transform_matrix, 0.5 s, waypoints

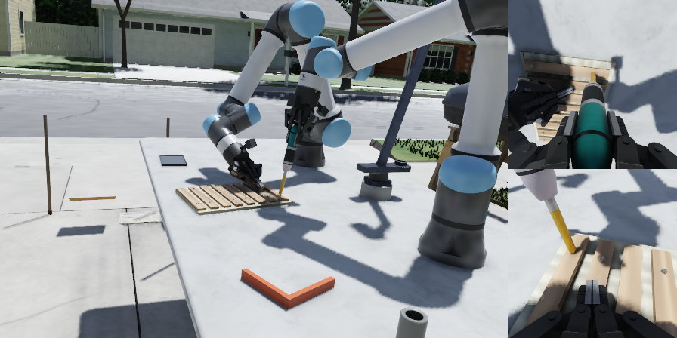R 404 -53 37, -37 77 -52, 90 43 -1, 0. L 314 -4 199, 23 5 -97, -29 96 -2, 29. Camera 846 1185 443, -31 -91 -26, -95 31 7
right matrix: -0.217 0.905 -0.367 0.404 0.475 0.426 0.770 -0.053 0.853 -0.007 -0.523 0.037; gripper: 0.000
left matrix: -0.928 -0.290 0.233 0.314 -0.286 0.957 0.052 -0.004 -0.238 -0.018 -0.971 0.199; gripper: 0.029

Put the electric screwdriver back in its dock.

right matrix: -0.219 0.904 -0.367 0.403 0.487 0.428 0.762 -0.053 0.846 -0.012 -0.533 0.031
left matrix: -0.878 0.424 0.221 0.314 0.438 0.899 0.016 -0.004 -0.192 0.110 -0.975 0.197; gripper: 0.020
